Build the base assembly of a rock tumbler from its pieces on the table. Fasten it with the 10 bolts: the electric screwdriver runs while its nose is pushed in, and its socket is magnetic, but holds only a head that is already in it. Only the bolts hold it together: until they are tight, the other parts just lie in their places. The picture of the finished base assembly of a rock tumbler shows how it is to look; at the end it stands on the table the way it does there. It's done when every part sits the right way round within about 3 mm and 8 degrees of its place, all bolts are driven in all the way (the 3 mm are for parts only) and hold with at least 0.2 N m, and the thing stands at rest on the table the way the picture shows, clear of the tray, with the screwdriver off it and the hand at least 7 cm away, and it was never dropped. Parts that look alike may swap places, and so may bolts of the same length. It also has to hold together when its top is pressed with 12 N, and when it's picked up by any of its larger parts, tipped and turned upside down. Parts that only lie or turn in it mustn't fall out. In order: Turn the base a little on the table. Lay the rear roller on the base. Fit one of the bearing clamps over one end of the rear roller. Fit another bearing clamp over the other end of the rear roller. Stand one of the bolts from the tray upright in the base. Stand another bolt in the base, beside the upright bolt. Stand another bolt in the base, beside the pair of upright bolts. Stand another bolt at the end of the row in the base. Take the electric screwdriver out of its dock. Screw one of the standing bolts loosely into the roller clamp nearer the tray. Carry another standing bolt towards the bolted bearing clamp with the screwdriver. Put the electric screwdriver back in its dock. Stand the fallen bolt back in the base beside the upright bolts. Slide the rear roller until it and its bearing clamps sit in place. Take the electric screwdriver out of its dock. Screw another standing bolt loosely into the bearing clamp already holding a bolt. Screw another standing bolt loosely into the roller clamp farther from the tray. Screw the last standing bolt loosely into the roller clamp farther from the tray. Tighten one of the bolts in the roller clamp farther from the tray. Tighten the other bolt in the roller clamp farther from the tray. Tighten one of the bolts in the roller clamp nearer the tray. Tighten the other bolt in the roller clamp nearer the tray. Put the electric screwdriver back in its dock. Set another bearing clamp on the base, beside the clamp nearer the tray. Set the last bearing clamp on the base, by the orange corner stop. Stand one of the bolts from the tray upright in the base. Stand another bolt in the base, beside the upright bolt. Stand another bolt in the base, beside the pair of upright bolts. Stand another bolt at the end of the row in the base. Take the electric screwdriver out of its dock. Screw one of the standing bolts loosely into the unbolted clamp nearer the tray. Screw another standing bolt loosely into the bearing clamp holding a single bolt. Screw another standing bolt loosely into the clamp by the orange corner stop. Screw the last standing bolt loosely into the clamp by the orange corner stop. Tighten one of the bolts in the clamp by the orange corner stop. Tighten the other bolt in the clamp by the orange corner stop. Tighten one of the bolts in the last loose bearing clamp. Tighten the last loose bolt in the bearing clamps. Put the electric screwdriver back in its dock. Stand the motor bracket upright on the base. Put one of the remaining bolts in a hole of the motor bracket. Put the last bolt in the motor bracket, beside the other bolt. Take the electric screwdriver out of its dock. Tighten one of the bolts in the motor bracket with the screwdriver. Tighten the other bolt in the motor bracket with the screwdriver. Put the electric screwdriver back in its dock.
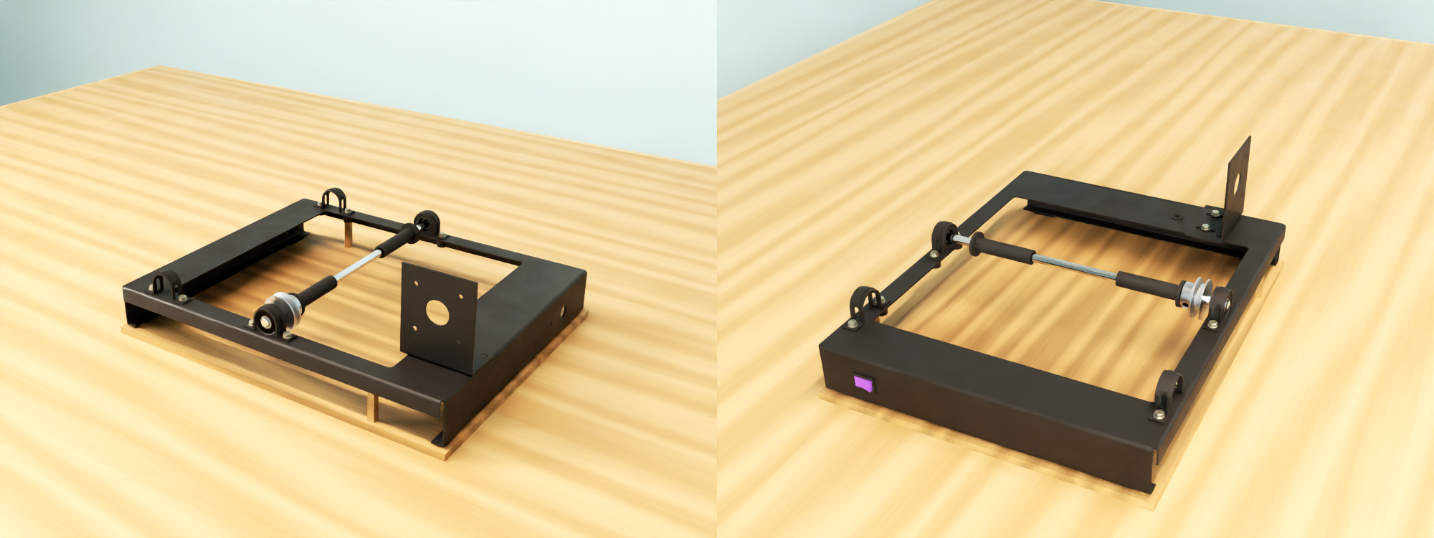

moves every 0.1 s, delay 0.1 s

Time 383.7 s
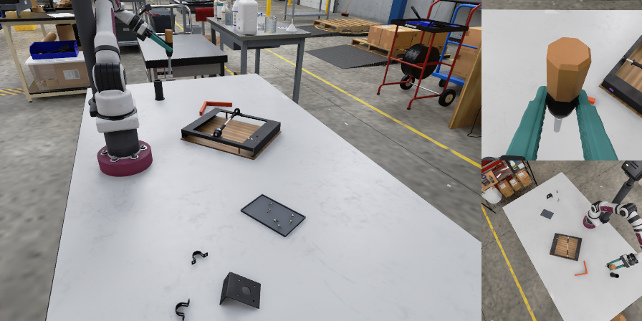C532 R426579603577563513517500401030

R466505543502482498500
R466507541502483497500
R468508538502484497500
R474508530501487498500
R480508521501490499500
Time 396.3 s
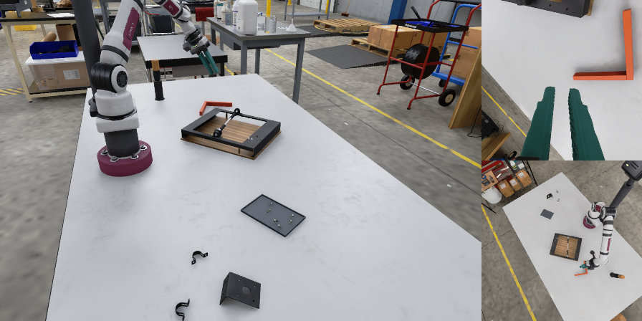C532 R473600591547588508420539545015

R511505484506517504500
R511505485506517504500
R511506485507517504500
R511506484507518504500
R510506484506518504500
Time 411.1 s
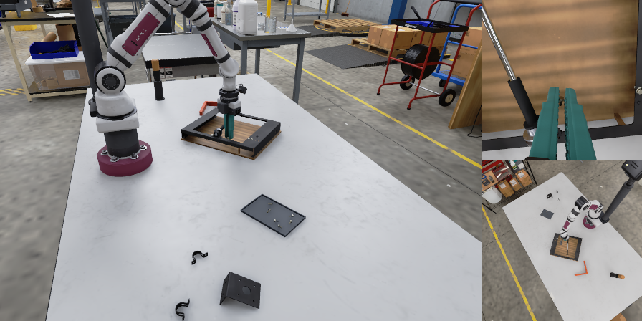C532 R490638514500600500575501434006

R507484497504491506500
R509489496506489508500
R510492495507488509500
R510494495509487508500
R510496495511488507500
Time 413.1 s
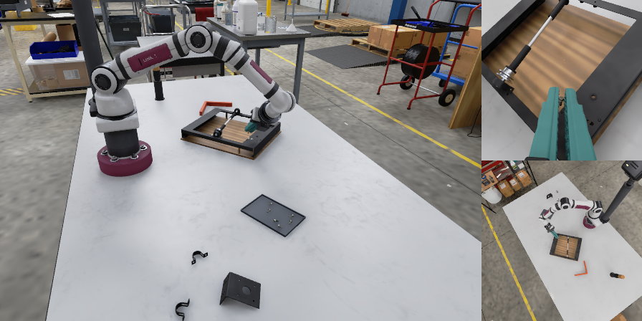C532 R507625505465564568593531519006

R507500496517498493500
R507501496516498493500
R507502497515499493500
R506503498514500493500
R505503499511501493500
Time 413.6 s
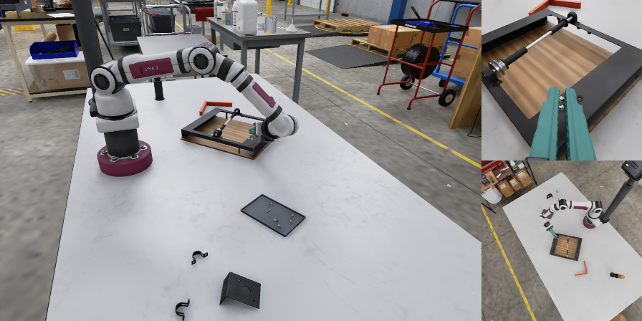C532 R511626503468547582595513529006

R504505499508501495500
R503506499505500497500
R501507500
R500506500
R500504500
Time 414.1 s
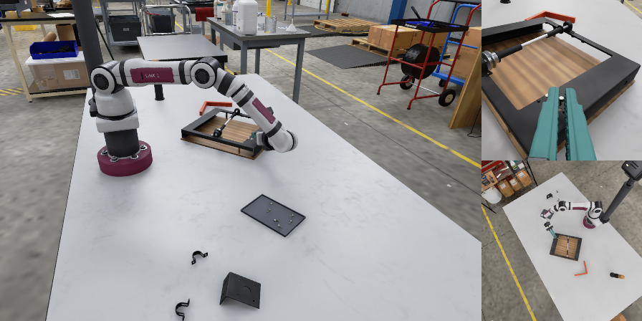C532 R513628503472536589596500530006

hold
hold
hold
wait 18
R500501500
R500503500
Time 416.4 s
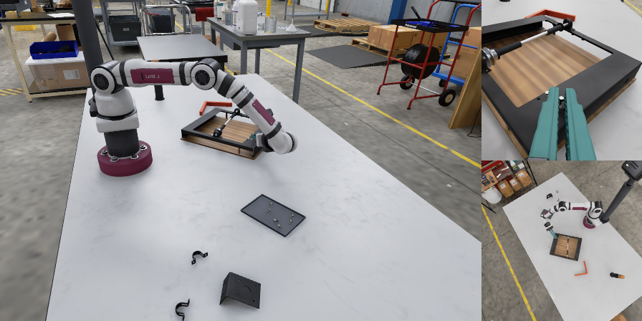C532 R513629503472536589596500529006

R500504500
R500504500
R500500500
hold
hold
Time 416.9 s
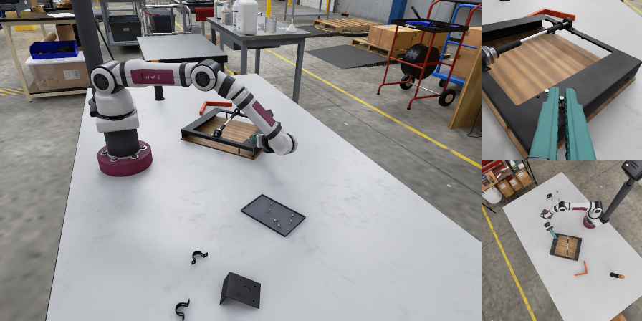C532 R513630503472536589596500529006

hold
hold
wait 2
R499499500
R499498500
hold
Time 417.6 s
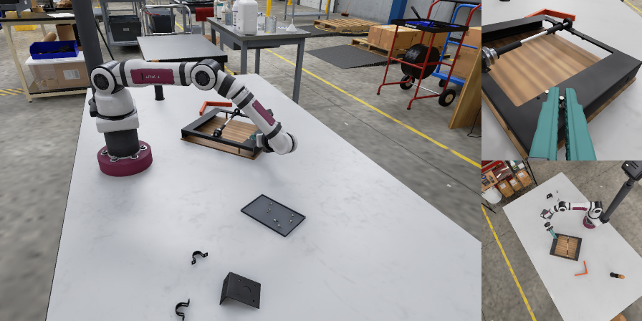C532 R513630503472536589596500529006

hold
hold
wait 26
R501500500
R501501500
R500503500
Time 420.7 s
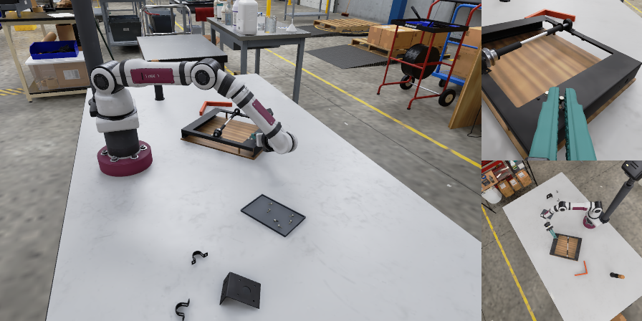C532 R513629503472536589596500529006

R500503500
R500503500
R500504500
R500499500
hold
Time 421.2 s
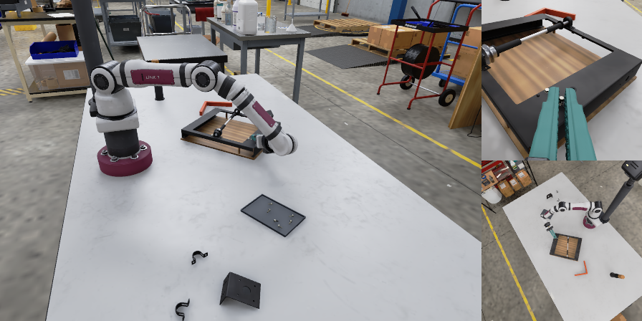C532 R513630503472536589596500530006

hold
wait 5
R501499501
R501498501
hold
hold
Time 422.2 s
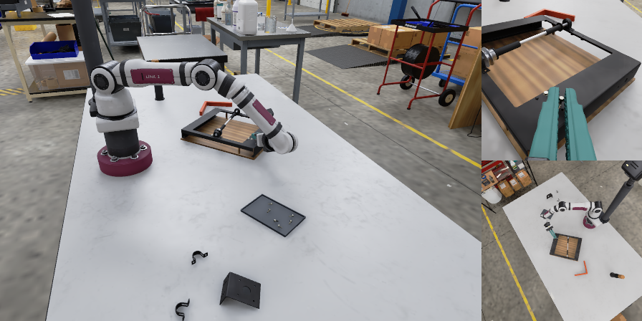C532 R513629503472536589596500529006

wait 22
R500501500
R500502500
R500503500
R500503500
R500504500
R500500500
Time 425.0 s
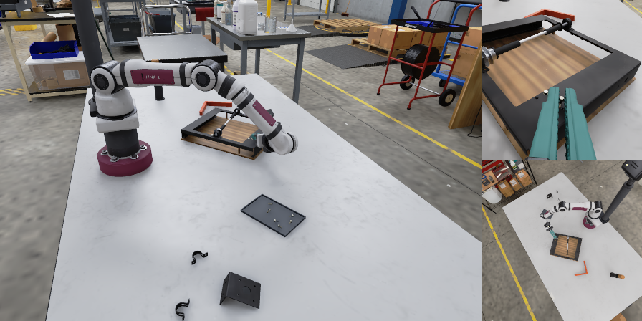C532 R513630503472536589596500529006

hold
hold
hold
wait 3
R500499500
R500497500
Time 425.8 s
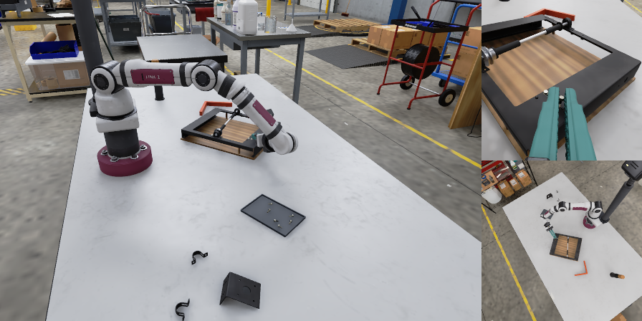C532 R513630503472536589596500529006

hold
hold
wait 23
R500501500
R500502500
R500503500
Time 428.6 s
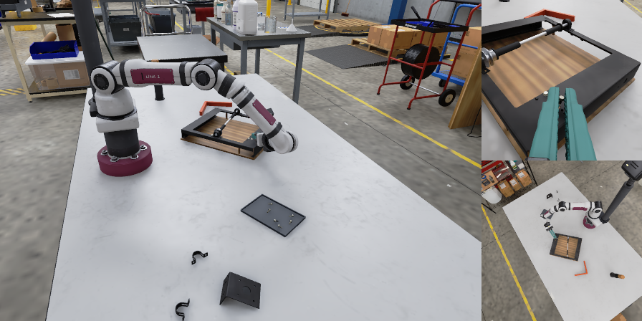C532 R513629503472536589596500529006

R500503500
R500503500
R500504500
hold
R500500500
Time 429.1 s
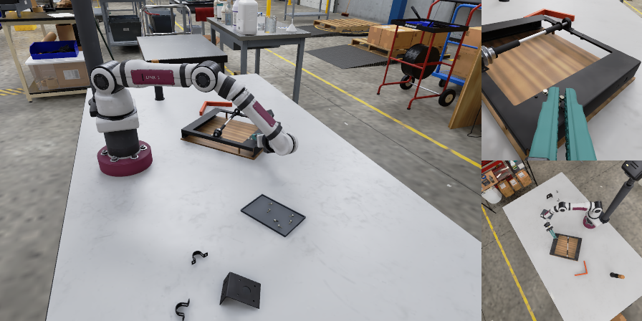C532 R513630503472536589596500529006

hold
R500499500500500500500
hold
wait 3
R499498499
R499497499
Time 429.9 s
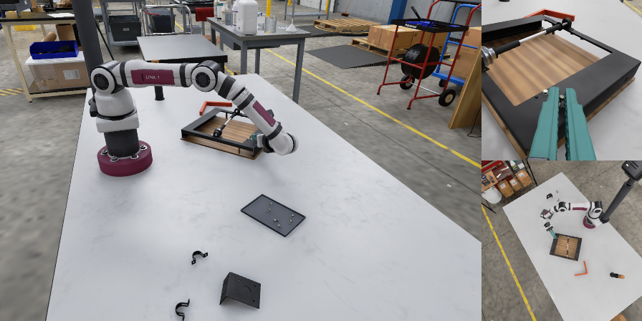C532 R513630503472536589596500529006

hold
hold
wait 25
R500501500
R500502500
R500503500
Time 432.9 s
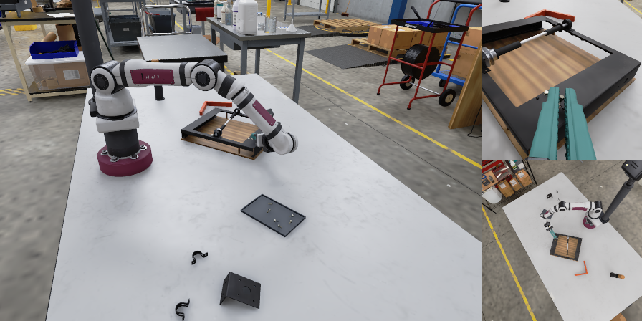C532 R513629503472536589596500529006

R500503500
R500503500
R500502500
R499502500
hold
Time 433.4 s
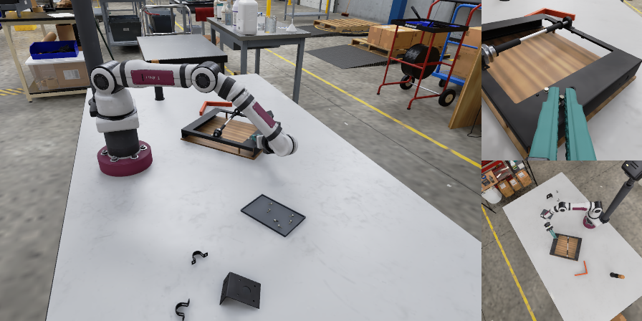C532 R513631503472536589596500529006

hold
hold
hold
hold
hold
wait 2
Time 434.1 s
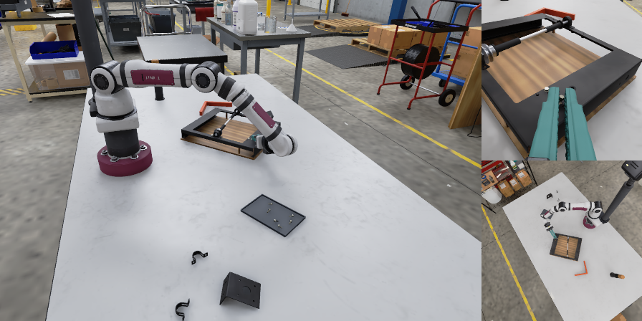C532 R513631503473536589596500529006

hold
hold
hold
hold
hold
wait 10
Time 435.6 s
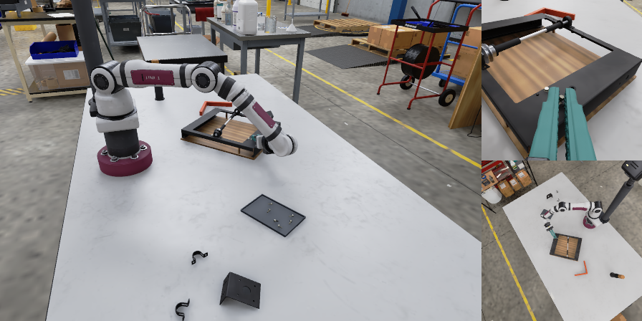C532 R513631503473536589596500529006

hold
hold
hold
hold
hold
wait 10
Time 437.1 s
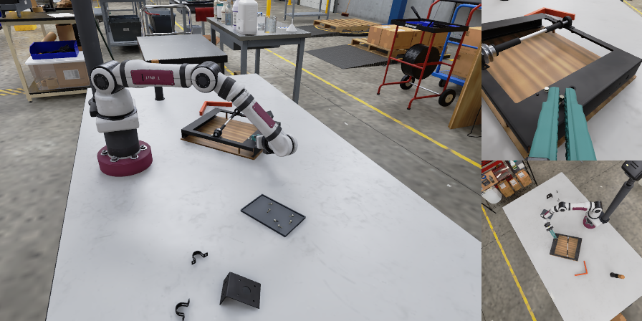C532 R513631503473536589596500529006

hold
hold
hold
hold
hold
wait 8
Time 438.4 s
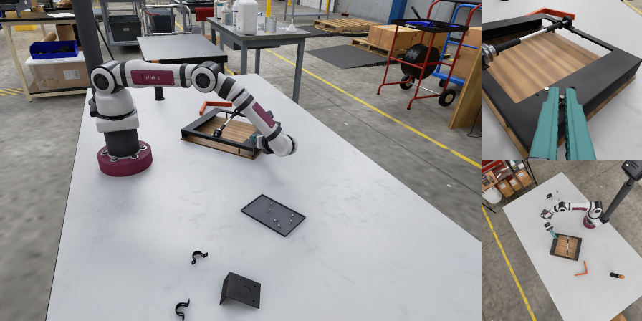C532 R513631503473536589596500529006

hold
hold
hold
hold
hold
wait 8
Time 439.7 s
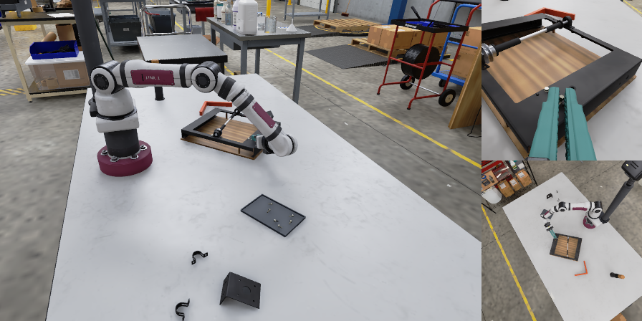C532 R513631503473536589596500529006

hold
hold
hold
hold
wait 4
R500500501500500500507
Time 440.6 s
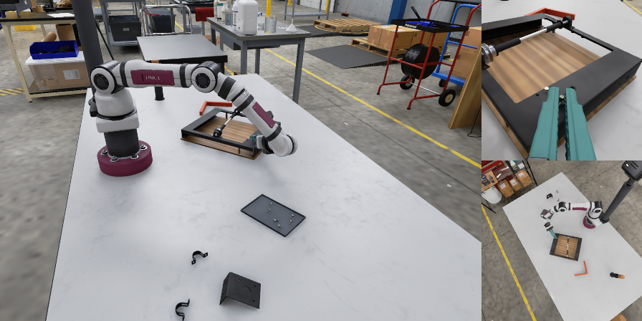C532 R513631503473536589596500529006

hold
hold
hold
hold
R500497499
R500495499
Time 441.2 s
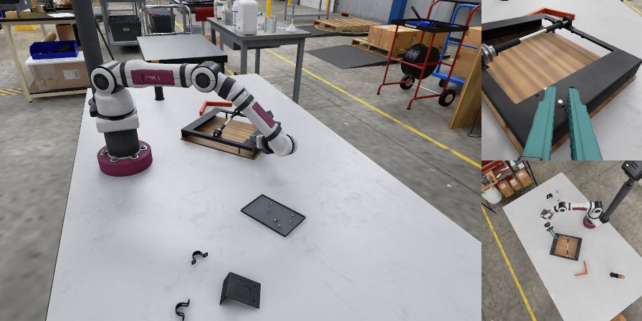C532 R513631503473536589596500529013

R500492499
R500490501500499499500
R499490504498496496500
R497491506496493494532
R495492508495491491500
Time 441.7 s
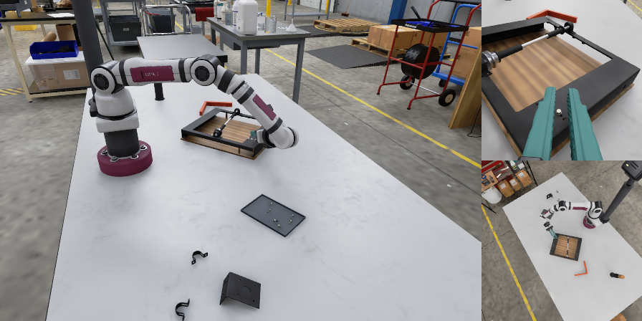C532 R513627503472538588595498531013

R494494509495489489500
R494496509495488488500
R494497509495487488500
R494498509495487488500
R494497509495487488500
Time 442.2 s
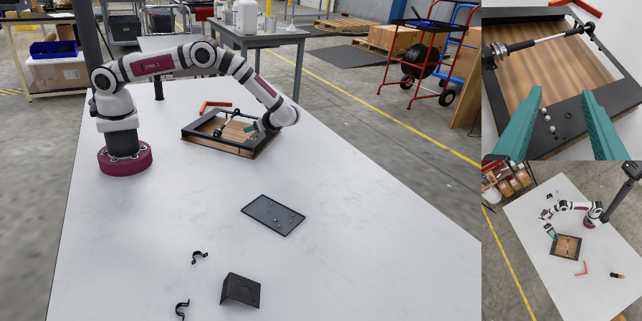C532 R510624508463553576583482552045

R494497509495486489500
R493497509495486489500
R494497509496486489500
R494497509496486489500
R494497508496486489500
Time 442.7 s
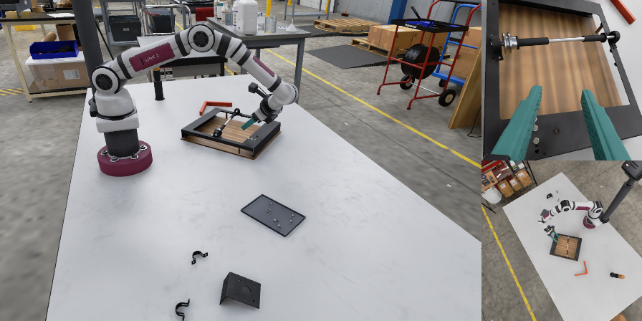C532 R506622513459567561562472573045

R494497508497485489500
R495496509497485489500
R495495509497485490500
R495496509497485490500
R495497509498485490500
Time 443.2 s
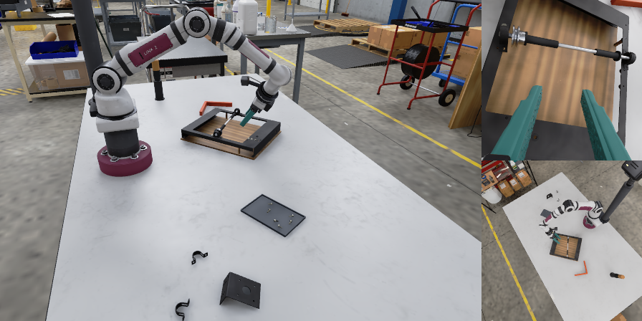C532 R504621517459578547537467587045

R494497509498484490500
R494497509497484491500
R495497509497484491500
R496497509498484491500
R495498508499484491500
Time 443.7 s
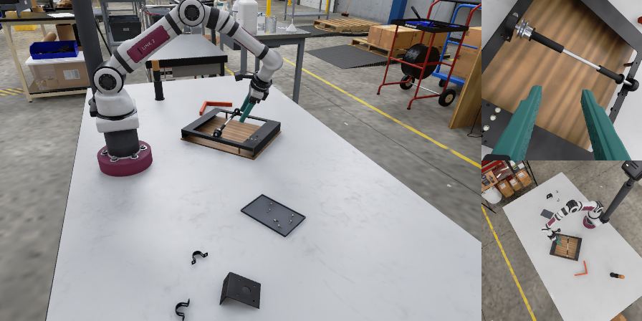C532 R501619522463588531500467594045

R494498508499484491500
R494496508498484492500
R495496508498484492500
R495496508499484492500
R494497508499484492500
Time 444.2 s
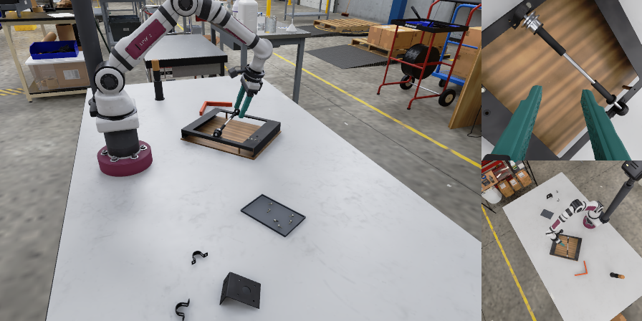C532 R498617527470594518468472590045

R494497508498483492500
R494497509498483492500
R494496510499483493500
R494496509499483493500
R493497508499483493500
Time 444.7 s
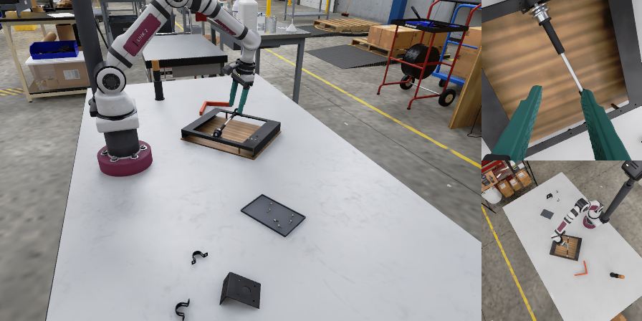C532 R494616531480598508438481576045

R494497508499483493500
R494497509499483494500
R494497510499483493500
R495497510499483493500
R495496509499483494500
